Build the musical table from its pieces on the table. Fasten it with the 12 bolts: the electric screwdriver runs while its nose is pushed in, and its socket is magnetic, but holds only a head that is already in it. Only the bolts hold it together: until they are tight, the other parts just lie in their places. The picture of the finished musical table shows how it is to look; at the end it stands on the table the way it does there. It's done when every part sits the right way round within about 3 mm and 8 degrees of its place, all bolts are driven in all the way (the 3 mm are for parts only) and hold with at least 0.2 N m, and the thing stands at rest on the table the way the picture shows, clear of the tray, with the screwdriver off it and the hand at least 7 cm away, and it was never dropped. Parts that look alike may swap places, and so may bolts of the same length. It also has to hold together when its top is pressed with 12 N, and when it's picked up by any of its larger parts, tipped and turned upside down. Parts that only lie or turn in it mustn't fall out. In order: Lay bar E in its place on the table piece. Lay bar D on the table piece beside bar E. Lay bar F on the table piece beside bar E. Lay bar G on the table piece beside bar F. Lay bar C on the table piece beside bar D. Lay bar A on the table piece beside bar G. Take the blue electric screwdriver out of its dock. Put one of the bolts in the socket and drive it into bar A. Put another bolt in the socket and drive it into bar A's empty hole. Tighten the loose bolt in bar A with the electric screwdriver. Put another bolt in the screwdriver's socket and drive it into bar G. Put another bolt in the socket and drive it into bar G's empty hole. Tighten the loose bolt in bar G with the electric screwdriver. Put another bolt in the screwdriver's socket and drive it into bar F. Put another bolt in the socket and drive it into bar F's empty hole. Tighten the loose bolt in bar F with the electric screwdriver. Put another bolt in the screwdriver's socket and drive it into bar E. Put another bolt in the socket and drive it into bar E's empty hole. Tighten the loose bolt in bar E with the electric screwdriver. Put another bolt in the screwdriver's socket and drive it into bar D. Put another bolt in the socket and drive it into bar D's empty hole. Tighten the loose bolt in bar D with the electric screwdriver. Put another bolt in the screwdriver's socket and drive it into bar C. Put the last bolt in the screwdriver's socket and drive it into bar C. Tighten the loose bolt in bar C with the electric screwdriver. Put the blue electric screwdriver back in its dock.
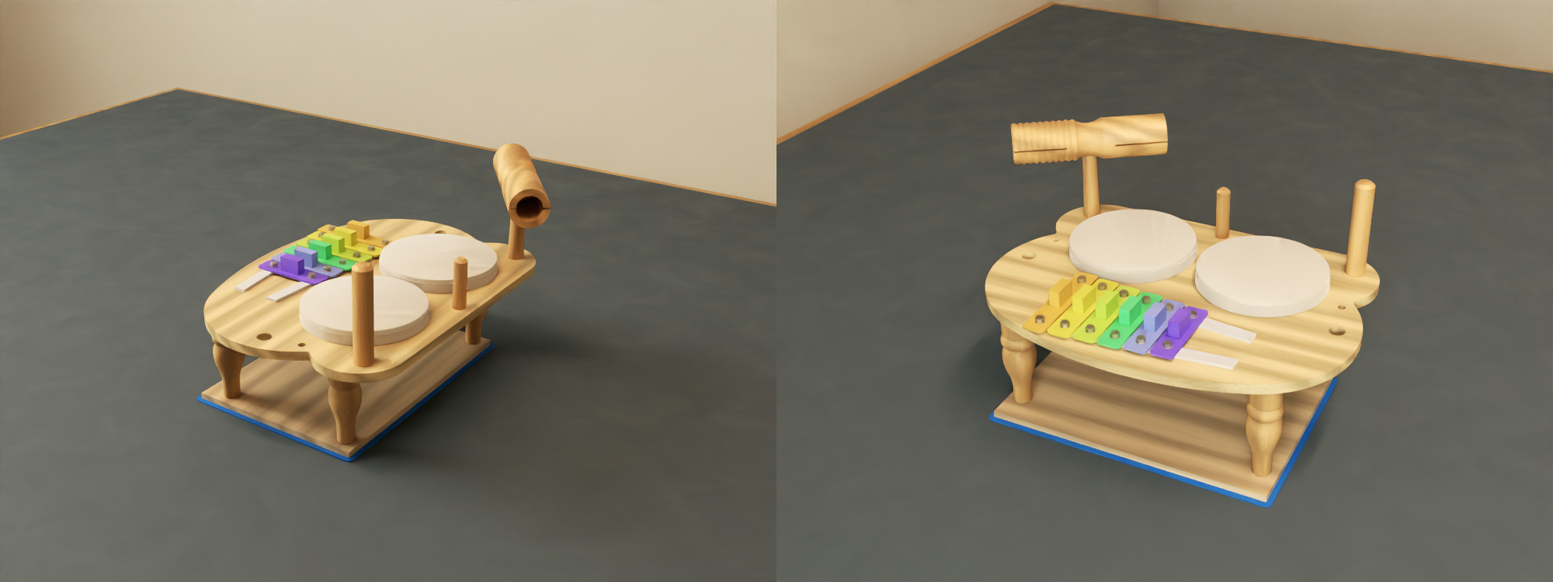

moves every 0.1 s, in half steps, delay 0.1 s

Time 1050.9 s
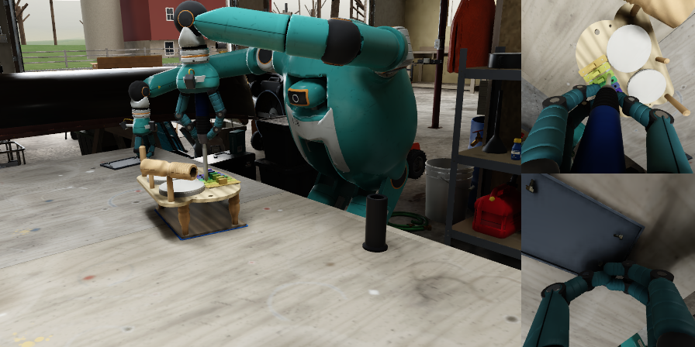C516 R397596650499600500524501597000t500495628i512503629m488504630e448523703 L468548501504600502401504514017t500517645i512482646m488485647e539502492

R497502496
R495502495 L500510500
R493504493
R491502494
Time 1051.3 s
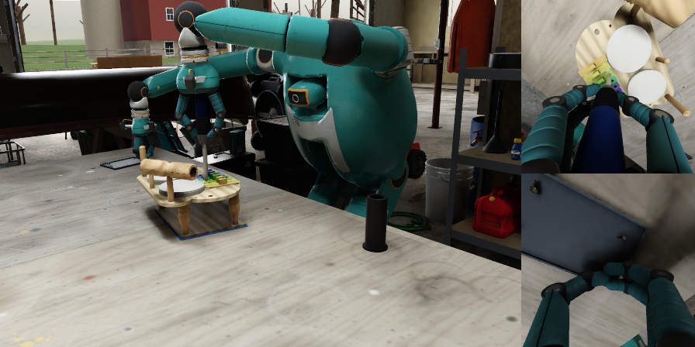C516 R396597649499600500524501597000t500495628i512503629m488504630e448524702 L468548501504600502401504514017t500517645i512482646m488485647e539502492

R490500492
R488500490
R488500492
R488500492
